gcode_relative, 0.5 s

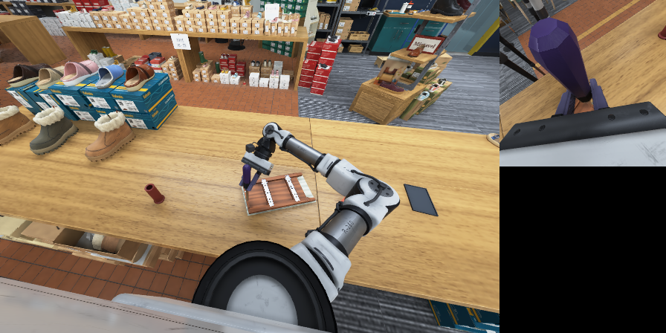R 595 82 161, -69 36 -63, 46 89 0, 27. Base. Head 9 50. Camera 246 12 697, 64 10 -77, 16 -99 0

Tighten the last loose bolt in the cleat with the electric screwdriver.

G91 G1 X0.0 Y-0.5 Z-3.8 A0.0 B0.0 C0.0 S0.0
